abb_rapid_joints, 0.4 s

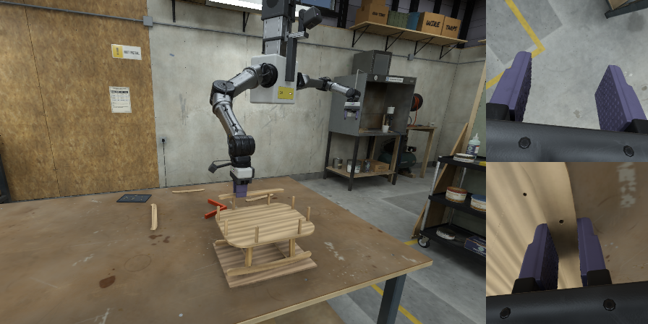R joints 9 73 -37 56 90 -59 -84, 310 -734 200, -3 1 -100, -84 54 3, 21. L joints 116 84 -131 120 103 -55 132, 402 376 439, 13 -42 -90, -96 -27 -1, 60. Torso joints 573. Base. Camera 790 -1352 519, -59 77 -25, 79 61 3
T_ROB_R: MoveAbsJ [8.5,72.6,-37.0,56.5,90.0,-59.3,-83.9], vmax, fine, tool0;
T_ROB_R: g_MoveTo 20.9;
T_ROB_L: MoveAbsJ [115.9,84.0,-131.2,119.6,103.4,-55.4,132.4], vmax, fine, tool0;
T_ROB_L: g_MoveTo 59.6;
Set_torso [573.4];
Set_base [0.0,0.0,0.0];

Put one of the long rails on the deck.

T_ROB_R: MoveAbsJ [8.9,72.1,-37.0,55.4,89.9,-59.4,-84.7], vmax, fine, tool0;
T_ROB_R: g_MoveTo 16.0;
Set_base [0.0,-0.1,0.0];
